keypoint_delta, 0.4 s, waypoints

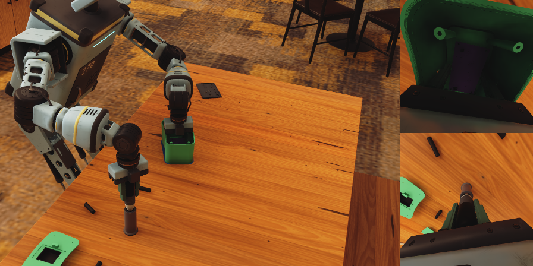R -160 1007 1169, 1 100 0, 82 0 57, 34. L -20 1134 1631, 3 100 0, 99 -4 16, 70. Base. Camera 1923, 3 55 84, 100 -6 0

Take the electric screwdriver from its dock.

R500430501528500517472500479 L499500500502500500501500501 B500500500
